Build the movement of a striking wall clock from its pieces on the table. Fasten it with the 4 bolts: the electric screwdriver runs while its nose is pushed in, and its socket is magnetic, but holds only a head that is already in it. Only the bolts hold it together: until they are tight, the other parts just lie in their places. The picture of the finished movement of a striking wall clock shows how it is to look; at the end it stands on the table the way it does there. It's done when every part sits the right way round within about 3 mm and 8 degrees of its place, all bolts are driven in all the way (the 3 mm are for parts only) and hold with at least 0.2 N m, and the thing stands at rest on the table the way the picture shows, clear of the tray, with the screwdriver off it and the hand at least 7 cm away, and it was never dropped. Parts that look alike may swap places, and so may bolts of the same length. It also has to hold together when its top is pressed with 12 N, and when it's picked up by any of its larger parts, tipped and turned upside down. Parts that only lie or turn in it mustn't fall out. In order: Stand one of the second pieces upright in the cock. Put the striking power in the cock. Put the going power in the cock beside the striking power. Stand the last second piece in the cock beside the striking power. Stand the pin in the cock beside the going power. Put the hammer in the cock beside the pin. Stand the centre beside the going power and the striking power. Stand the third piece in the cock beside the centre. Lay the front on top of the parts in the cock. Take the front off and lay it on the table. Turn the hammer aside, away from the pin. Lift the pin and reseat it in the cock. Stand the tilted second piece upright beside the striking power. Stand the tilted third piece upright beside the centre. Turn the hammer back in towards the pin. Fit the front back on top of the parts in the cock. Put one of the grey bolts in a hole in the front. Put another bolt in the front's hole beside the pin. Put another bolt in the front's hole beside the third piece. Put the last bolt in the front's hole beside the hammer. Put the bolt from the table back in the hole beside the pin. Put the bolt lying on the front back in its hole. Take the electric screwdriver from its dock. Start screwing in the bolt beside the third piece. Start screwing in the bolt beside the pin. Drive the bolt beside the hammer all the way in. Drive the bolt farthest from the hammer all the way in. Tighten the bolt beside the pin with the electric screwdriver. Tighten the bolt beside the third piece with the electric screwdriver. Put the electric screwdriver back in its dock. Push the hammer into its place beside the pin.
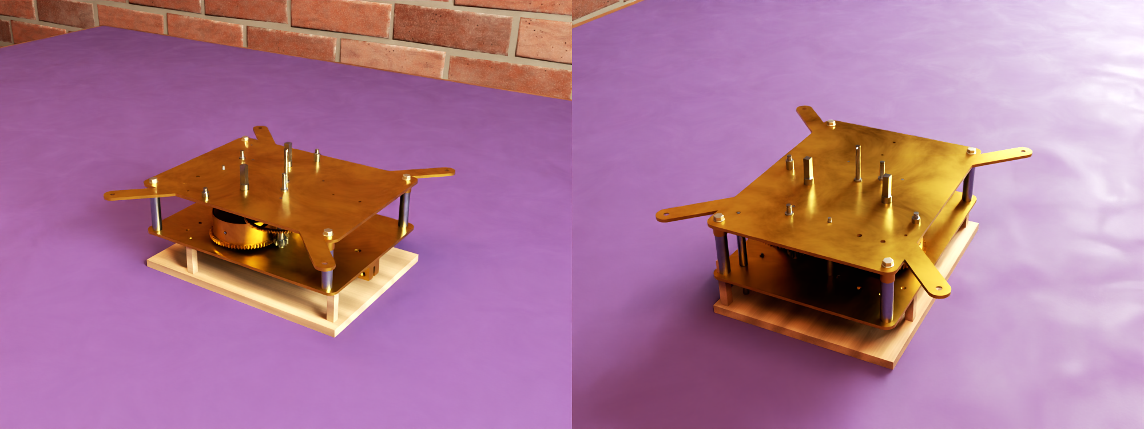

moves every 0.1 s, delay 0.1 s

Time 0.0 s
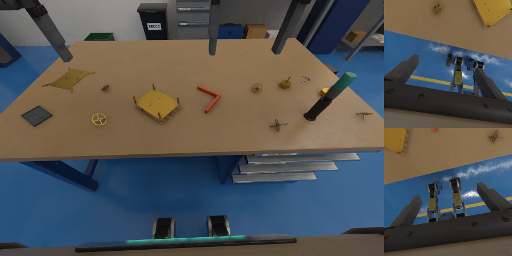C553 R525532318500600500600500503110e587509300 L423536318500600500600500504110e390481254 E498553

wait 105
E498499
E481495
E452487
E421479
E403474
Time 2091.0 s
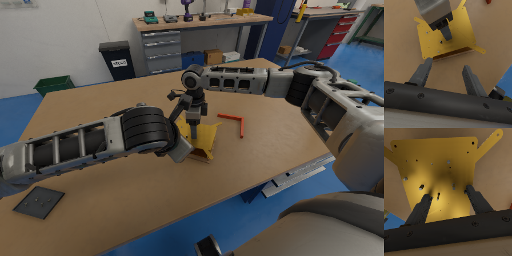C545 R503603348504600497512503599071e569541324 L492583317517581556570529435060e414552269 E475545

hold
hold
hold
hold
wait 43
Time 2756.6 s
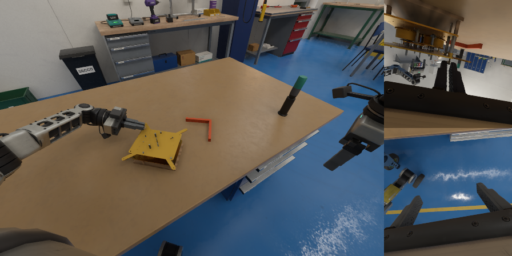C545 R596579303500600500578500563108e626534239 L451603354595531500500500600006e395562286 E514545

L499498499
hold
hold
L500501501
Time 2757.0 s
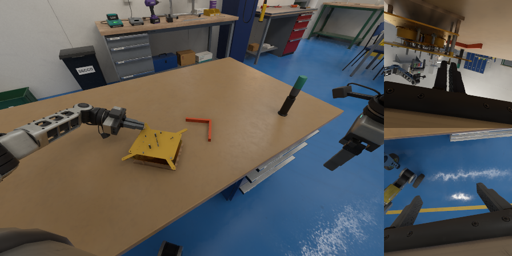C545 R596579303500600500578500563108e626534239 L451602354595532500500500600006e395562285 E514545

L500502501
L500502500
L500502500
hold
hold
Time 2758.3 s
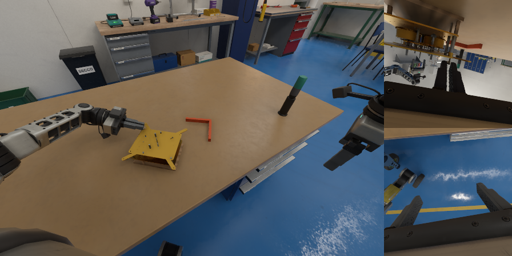C545 R596579303500600500578500563108e626534239 L451602354595532500500500600006e395562286 E514545

L501501499
L501502499
L500502499
hold
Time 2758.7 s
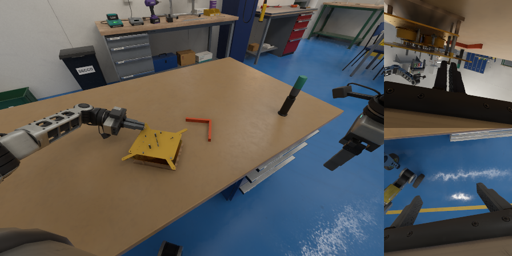C545 R596579303500600500578500563108e626534239 L451603354595532500500500600006e395562285 E514545

L500501500
hold
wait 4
L500501500
L500502500
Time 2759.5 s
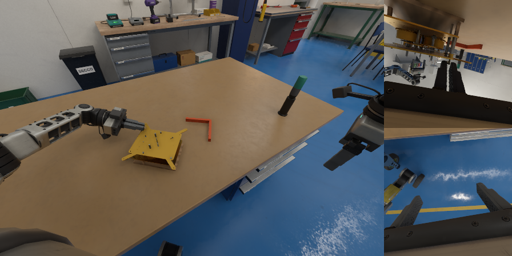C545 R596579303500600500578500563108e626534239 L451603353595532500500500600006e395562285 E514545

L500502500
L500502500
hold
hold
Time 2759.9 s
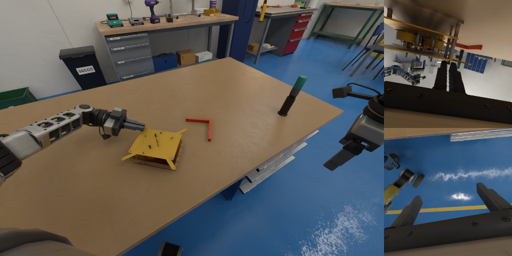C545 R596579303500600500578500563108e626534239 L451604353595532500500500600006e396562286 E514545

L500500501
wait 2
L499500501
hold
L499500500
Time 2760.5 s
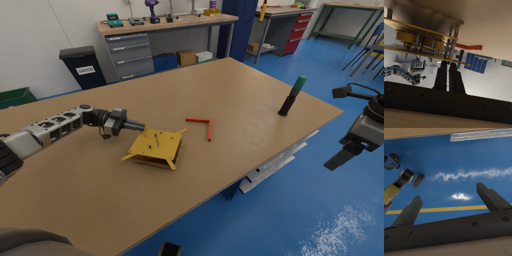C545 R596579303500600500578500563108e626534239 L451604354595532500500501600006e396563286 E514545

hold
hold
hold
hold
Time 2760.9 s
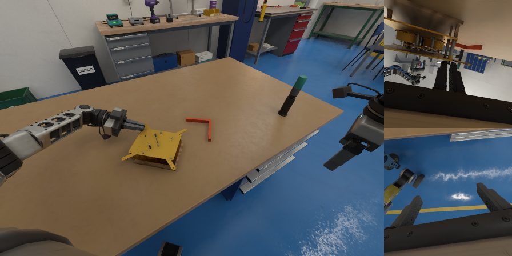C545 R596579303500600500578500563108e626534239 L451604354595532500500500600006e396563286 E514545

hold
hold
L499500500
hold
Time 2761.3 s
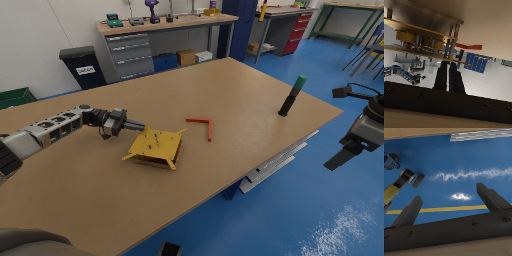C545 R596579303500600500578500563108e626534239 L451604354595532500500500600006e396563286 E514545

L500500499
hold
hold
L501500499
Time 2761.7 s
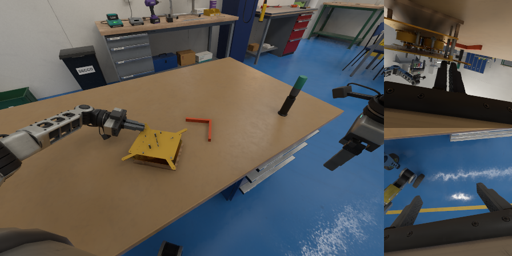C545 R596579303500600500578500563108e626534239 L451604353595532500500500600006e395562285 E514545

hold
L501500500
hold
hold
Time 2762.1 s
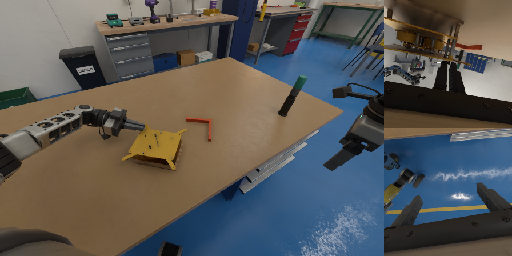C545 R596579303500600500578500563108e626534239 L451604353595532500500500600006e395562285 E514545

hold
hold
hold
hold
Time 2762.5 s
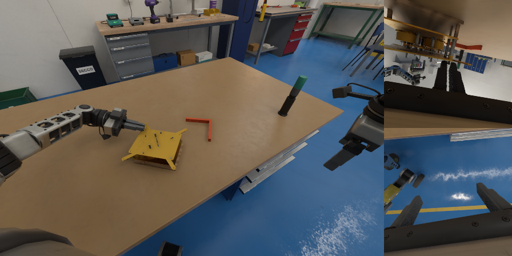C545 R596579303500600500578500563108e626534239 L451604353595532500500500600006e395562285 E514545

L500499500
L499499500
hold
L499499500500500500514
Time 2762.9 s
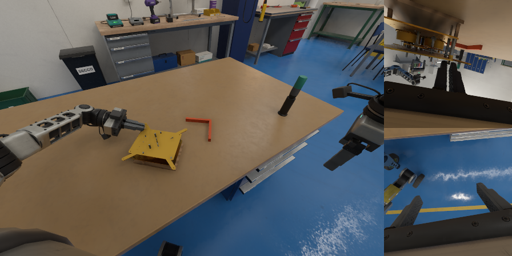C545 R596579303500600500578500563108e626534239 L451604353595532500500500600006e395562286 E514545

L499499500500500500506
hold
hold
hold
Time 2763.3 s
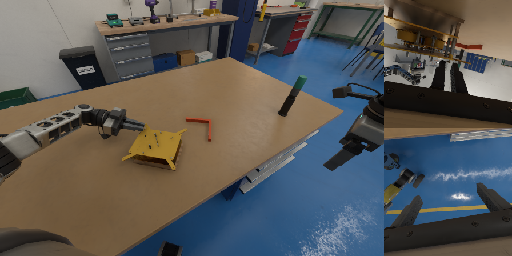C545 R596579303500600500578500563108e626534239 L450603353595532500500500600012e395562285 E514545

hold
hold
hold
L500499500
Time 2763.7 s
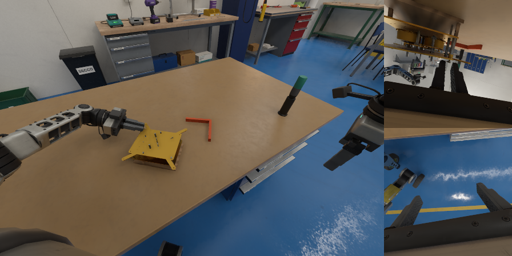C545 R596579303500600500578500563108e626534239 L450603353595532500500500600012e395562285 E514545

L500495500
L499489500500500500507
L495483500
L490479500500500500509
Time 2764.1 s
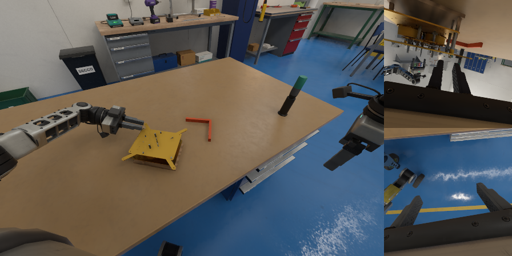C545 R596579303500600500578500563108e626534239 L450600353595532500500500600019e394561285 E514545

L487476500e490485497
L488477501
L493487501
L498496500
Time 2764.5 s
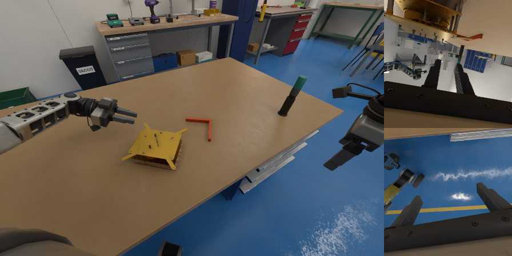C545 R596579303500600500578500563108e626534239 L445591354595532500500500600028e390556284 E514545

hold
hold
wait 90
L499502498500500503500
L497506494499499509500
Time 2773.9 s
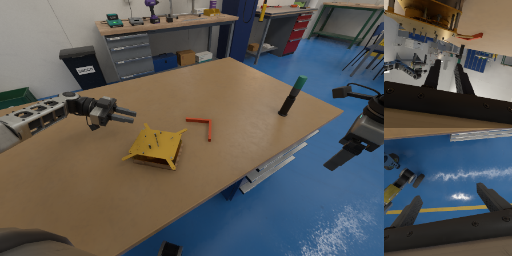C545 R596579303500600500578500563108e626534239 L445590354595532500500500600028e390555284 E514545

L495509490498499513500
L493509488497499516500
L493509489497498517500
L492509489498498517500
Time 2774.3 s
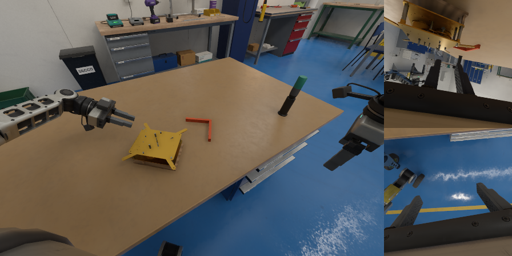C545 R596579303500600500578500563108e626534239 L443593350589545500499502600028e386551280 E514545

L492510489498498517500
L492509489497498517500
L492508489497498516500
L491509488498497516500
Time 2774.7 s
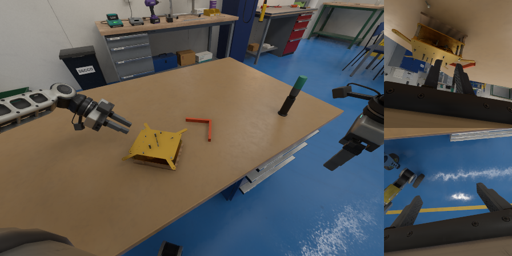C545 R596579303500600500578500563108e626534239 L440598345572569500494506600028e382544277 E514545

L491510487498497517504
L491509487498498517500
L491508488498498517497
L491509489498497517500
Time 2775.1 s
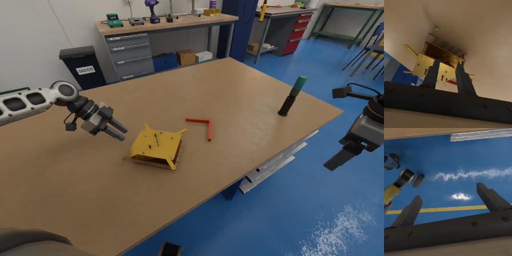C545 R596579303500600500578500563108e626534239 L436602340553585500488507599032e380540274 E514545

L491510489498497517500
L490509489499497517500
L491508489499497517500
L491507488499497517500
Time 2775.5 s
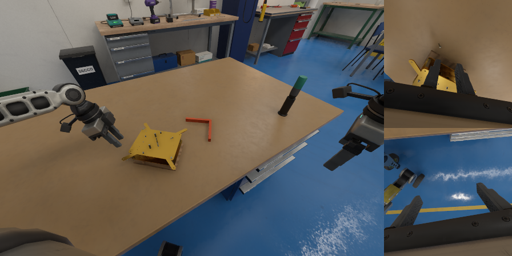C545 R596579303500600500578500563108e626534239 L432606335529596500482505598029e380539274 E514545

L492506488499497516500
L492506490500497515500
L493504492500498511500
L497502496500499506500
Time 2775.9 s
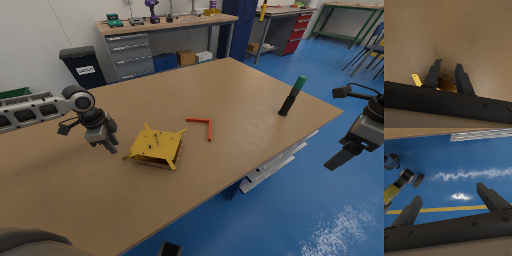C545 R596579303500600500578500563108e626534239 L428609330505600500477501597029e380540275 E514545

hold
hold
hold
hold
hold
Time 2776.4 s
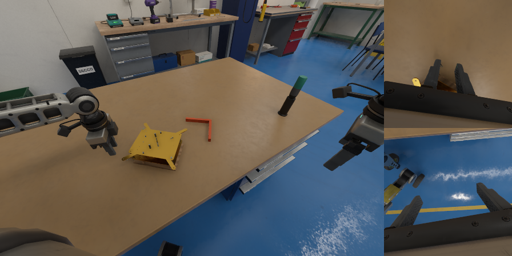C545 R596579303500600500578500563108e626534239 L427609329500600500476500597029e381541275 E514545

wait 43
L500500500500503500500
L501502500500510500500
L502503501500515500503
L503503501500517500500
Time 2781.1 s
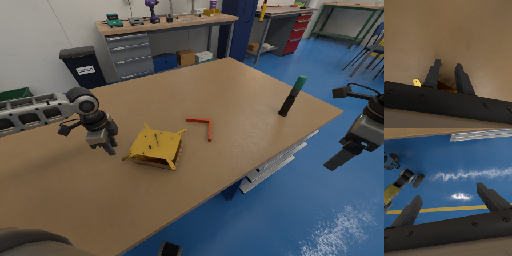C545 R596579303500600500578500563108e626534239 L427609329500600500482500598029e381541275 E514545

L502503500500518500494
L502503500499519500500
L503503501499518500500
L504502501500518500500
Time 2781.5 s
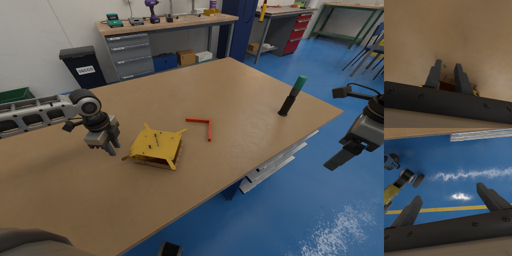C545 R596579303500600500578500563108e626534239 L428611329500600500509500600026e381542276 E514545

L503502501500518500497
L503502501500518500507
L502502500500518500500
L502502500500518500500
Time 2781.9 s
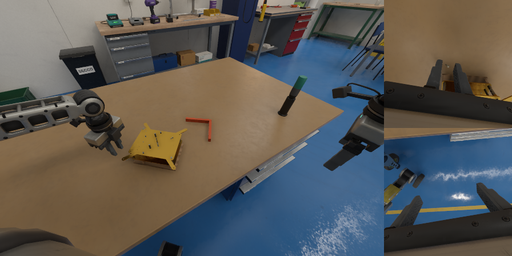C545 R596579303500600500578500563108e626534239 L429612330500600500536500593023e382543277 E514545

L503503500500518499497e501498503
L504503501500518499507
L505506501500514500500
L508514500500508500500
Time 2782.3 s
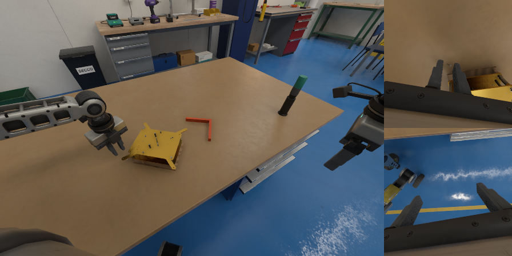C545 R596579303500600500578500563108e626534239 L431612330500600500561500580020e383542278 E514545

L509519499500504500500
L507520498
L505517498
L502511499
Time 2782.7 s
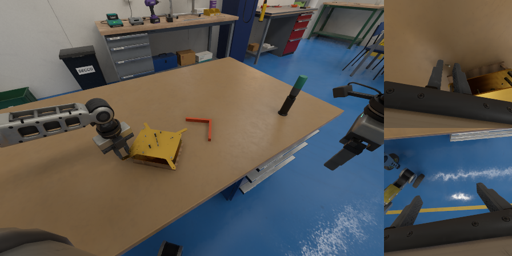C545 R596578303500600500578500563108e626534239 L434620329500600499567500574020e385546280 E514545

L500507499
hold
hold
hold
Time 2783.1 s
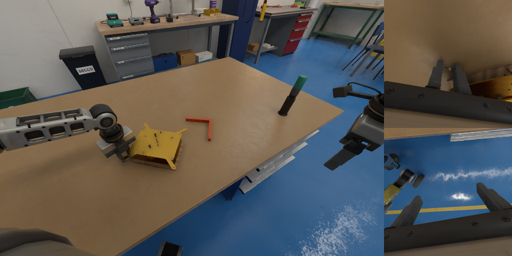C545 R596578303500600500578500563108e626534239 L435623329500600500567500574020e385548281 E514545

hold
hold
L500500500
L501502500
L501503500
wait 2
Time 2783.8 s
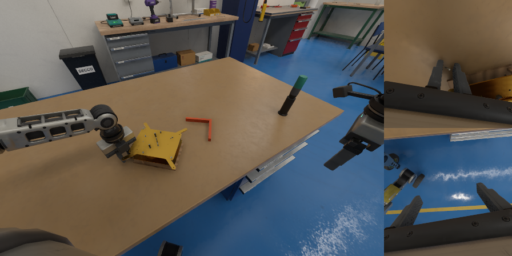C545 R596579303500600500578500563108e626534239 L435624329500600500567500574020e385548281 E514545

L500500500500500500480
hold
hold
hold
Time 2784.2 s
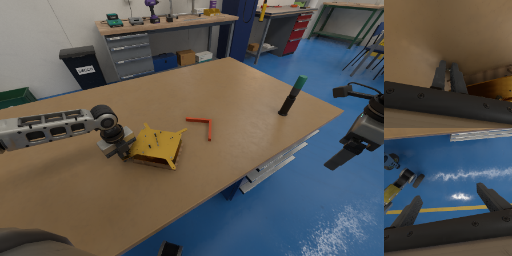C545 R596578303500600500578500563108e626534239 L435624329500600500567500574011e385548281 E514545

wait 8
L499499500
L497496501
L493493502
L486494502
L482496504500501500500
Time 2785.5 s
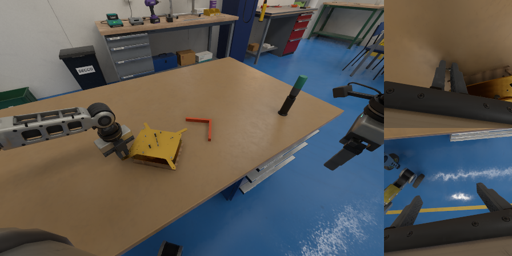C545 R596579303500600500578500563108e626534239 L432622329500600500567500574011e385547280 E514545

L485498509500506500500
L489499515500512500500
L494499518500516500500
L495499519500517500500
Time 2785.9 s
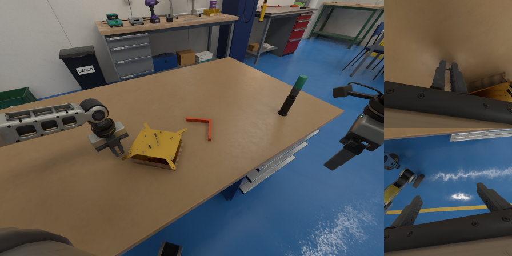C545 R596578303500600500578500563108e626534239 L426621334500600499576500565011e384545279 E514545

L495499519500517500500
L495500520500518500500
L495501519500517501500
L496502517501515501500
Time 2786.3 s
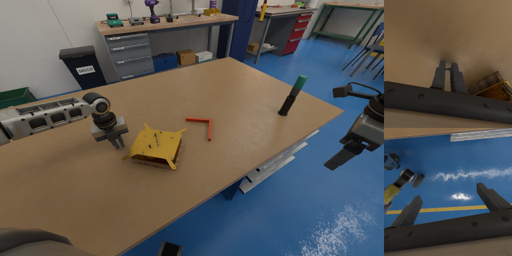C545 R596578303500600500578500563108e626534239 L424621343500600499590500543011e387548283 E514545

L498504512501510500500
L499506507500505500500
L499507503
L499506500
